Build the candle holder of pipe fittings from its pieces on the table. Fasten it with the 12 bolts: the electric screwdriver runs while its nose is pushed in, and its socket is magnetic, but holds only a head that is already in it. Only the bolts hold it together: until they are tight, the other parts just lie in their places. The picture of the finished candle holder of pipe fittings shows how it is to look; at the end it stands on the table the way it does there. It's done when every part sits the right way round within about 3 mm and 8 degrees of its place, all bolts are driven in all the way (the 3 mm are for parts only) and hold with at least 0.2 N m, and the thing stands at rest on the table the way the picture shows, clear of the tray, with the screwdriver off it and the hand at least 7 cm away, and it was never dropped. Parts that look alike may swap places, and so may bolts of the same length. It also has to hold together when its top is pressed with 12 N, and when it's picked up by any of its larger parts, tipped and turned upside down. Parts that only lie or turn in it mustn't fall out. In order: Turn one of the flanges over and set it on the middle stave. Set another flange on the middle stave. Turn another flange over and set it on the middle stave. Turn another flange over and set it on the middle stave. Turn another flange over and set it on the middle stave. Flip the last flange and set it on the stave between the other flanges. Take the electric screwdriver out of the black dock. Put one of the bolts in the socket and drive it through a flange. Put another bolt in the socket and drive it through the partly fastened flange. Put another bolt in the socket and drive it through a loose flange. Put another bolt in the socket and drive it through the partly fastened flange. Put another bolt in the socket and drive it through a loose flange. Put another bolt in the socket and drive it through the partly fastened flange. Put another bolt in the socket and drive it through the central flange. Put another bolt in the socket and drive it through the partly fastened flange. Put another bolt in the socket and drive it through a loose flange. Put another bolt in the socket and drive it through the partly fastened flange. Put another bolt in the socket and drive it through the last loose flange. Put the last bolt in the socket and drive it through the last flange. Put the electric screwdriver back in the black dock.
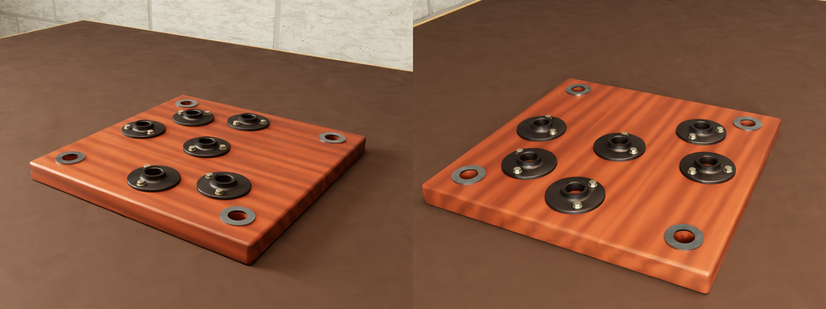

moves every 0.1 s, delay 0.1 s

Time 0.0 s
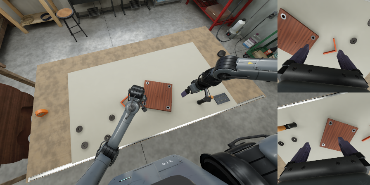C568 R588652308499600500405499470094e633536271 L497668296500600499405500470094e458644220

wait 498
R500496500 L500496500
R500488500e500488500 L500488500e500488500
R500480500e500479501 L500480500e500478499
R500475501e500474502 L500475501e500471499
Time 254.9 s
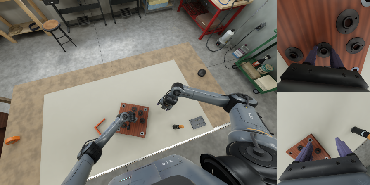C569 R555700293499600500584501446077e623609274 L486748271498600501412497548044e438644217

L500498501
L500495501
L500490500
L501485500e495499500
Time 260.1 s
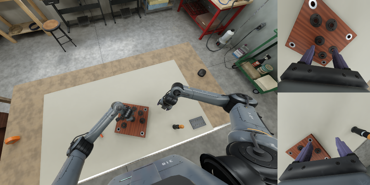C569 R556700293499600500584500446077e623609274 L481715276500600502480498598060e425636227

L490470506498535500500e479462533
L493480503498525500500e485470523
L495488501499516500500e491479515
L499494501
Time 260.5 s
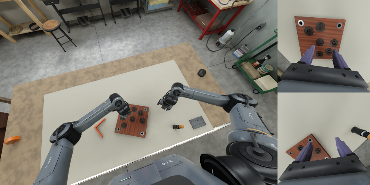C569 R555700293499600500584501446077e623609274 L477702279500600502529499596060e416620242

hold
L501500500499500500500
hold
hold
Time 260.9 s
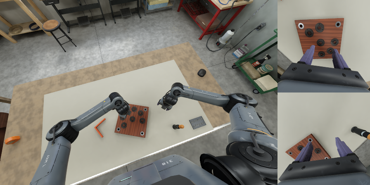C569 R555700293499600500584501446077e623609274 L477700279500600500538500592060e415618244

hold
hold
B498497500
B495491500
B491484500
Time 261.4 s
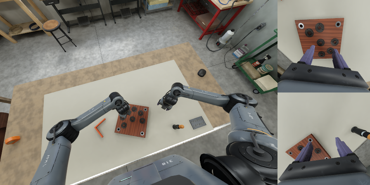C569 R555700293499600500584501446077e624609274 L477700279500600500538500592060e416618244

B486477500
B482470500
B479463500
B476457500
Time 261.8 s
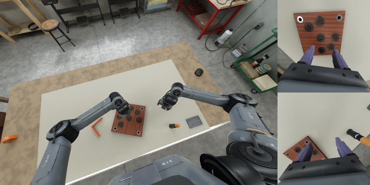C569 R554701293499600500585501447077e624610275 L475701278500600500537500593060e417618241

B473453501
B470449501
B468445500
B467443500
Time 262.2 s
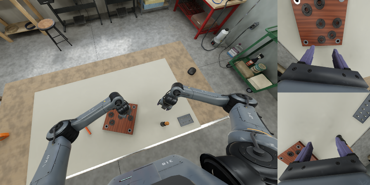C569 R557702293499600500585500447077e626612275 L479702277500600500537500593060e418620241

B466441500
B465441500
B465441500
B466442501
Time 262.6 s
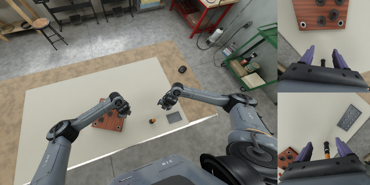C569 R555700299499600500584500446077e623609280 L477700285500600500538500592060e415617249

B468444501
B470446500
B471450500
L499500500 B474455500
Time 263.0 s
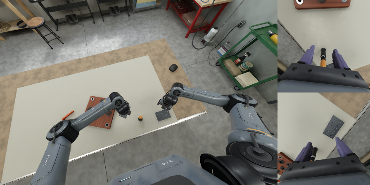C569 R556704292500600500585500447077e624613275 L478704277500600500536500593060e417621240

B477460500
B480466500
B484473500
B488479500
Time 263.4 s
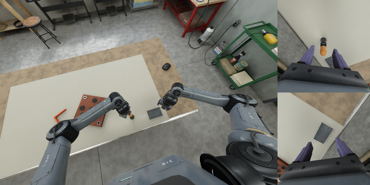C569 R554702293499600500584500446077e624611274 L476702279500600500538500593060e416620243

B492486500
B496494500
hold
hold
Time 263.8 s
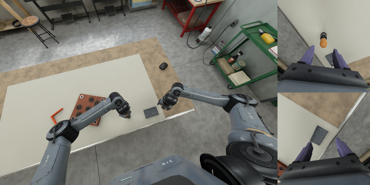C568 R554702297500600500584500446077e622612278 L476703283500600500538500593060e414620247

hold
hold
hold
hold
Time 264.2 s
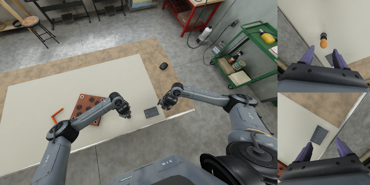C568 R554702297499600500584501446077e622612278 L475702283500600500538500593060e414620247

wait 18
L500502500
L499506499e499497502
L499513499e498495503
L499519499e499496503
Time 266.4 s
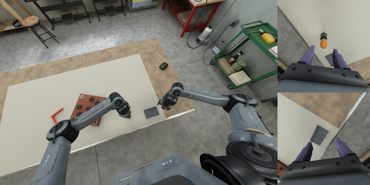C568 R554702297499600500584500446077e622612278 L475704283500600500538500593060e414620248

L500525499e502497504
L500529500
L500530501
L499528500
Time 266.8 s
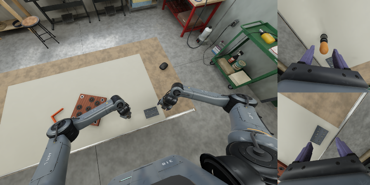C568 R554703297499600500584501446077e622612278 L475714283500600500538500593060e415619249

L499523500e505511493
L500518500
L500513500
L500508500
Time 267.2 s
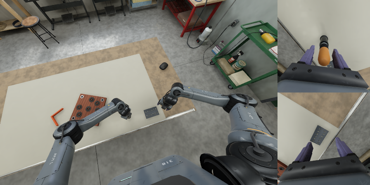C568 R554702297499600500584500446077e622612278 L475725283500600500538500592060e418624247

hold
L500501500
L500500500501500500460
L500500500501500500460
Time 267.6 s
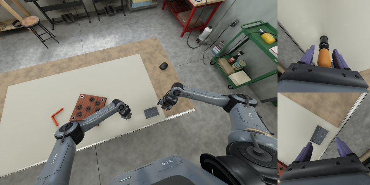C568 R554702297499600500584501446077e622612278 L475727283500600500538500592060e419624246

L500500500500500500460
hold
L500500500500500500460
L500500500500500500466
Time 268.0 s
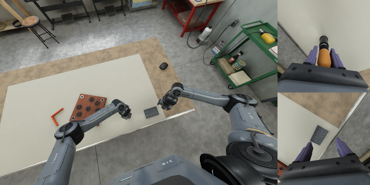C568 R554702297499600500584501446077e622612278 L475727283500600501538499592034e419624246

hold
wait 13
L500498500
L500495500
L500489500
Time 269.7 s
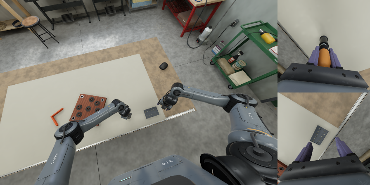C568 R554702297499600500584501446077e622612278 L475727282500600501538499592031e419624246

L499484500
L499476500
L500470500
L500466501
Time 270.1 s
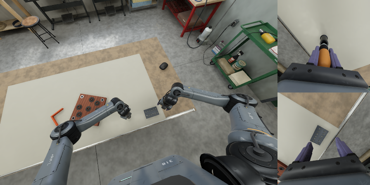C568 R554702297499600500584501446077e622612278 L475718282500600501538499592031e416622246

L500466501e493482510
L501469500e493478514
L500474500e494478514
L500482499
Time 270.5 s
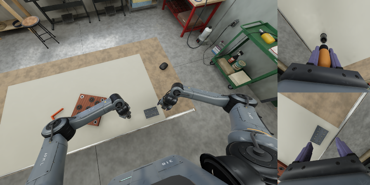C568 R554703297499600500584501446077e622612278 L475704283500600501538499592031e412615250

L500489500e498488507
L500495500
L500498501
hold
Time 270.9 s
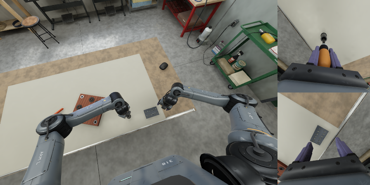C568 R554702297499600500584501446077e622612278 L475700282500600501538499592031e411610254

hold
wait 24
B501504497
B503512489
B506523480
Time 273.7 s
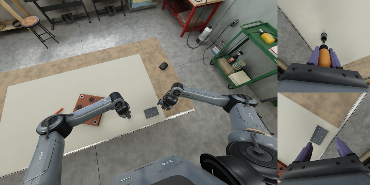C568 R554702297500600500584500446077e622612278 L475700282500600501538499592031e411610254

B510532472
B512541465
B514548459
B517554453
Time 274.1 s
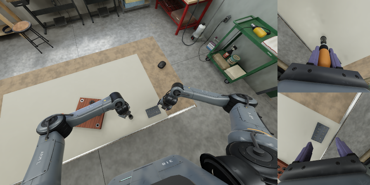C569 R554701296499600500583501445077e621610276 L475699283500600501539499592031e410608255

B519558449
B519561446
B520563445
B520562446
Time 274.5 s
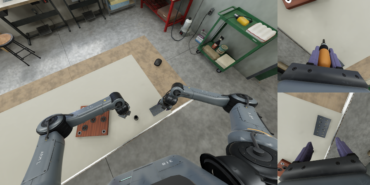C569 R551702296499600500584501446077e617611275 L472700281500600501537499593031e406609254

B519560447
B518557450
B516552454
B514545460
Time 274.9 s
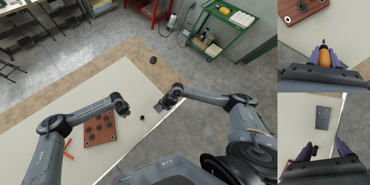C568 R552700295499600500583501445077e619609276 L472698282500600501539499592031e408607254

B511538467
B508529475
B506520483
B503510491
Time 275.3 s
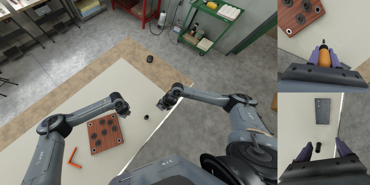C569 R554701296499600500584501446077e621610276 L474699282500600501538499592031e410608254

hold
hold
hold
hold
